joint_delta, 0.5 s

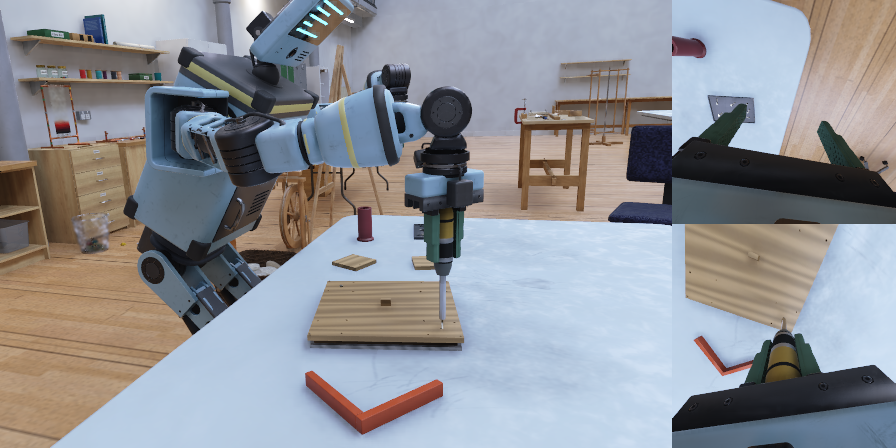R joints 114 47 -68 57 -103 101 -127, 622 -465 152, 0 0 -100, 72 70 0, 30. L joints 112 71 -58 123 101 -111 53, 399 347 233, 0 0 -100, 1 100 0, 100. Torso joints 356. Base. Camera 695 -1212 385, -30 92 -24, 95 30 -4

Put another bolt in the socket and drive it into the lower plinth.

R498500500501500498500470 L500501500500500500500500 B500500500
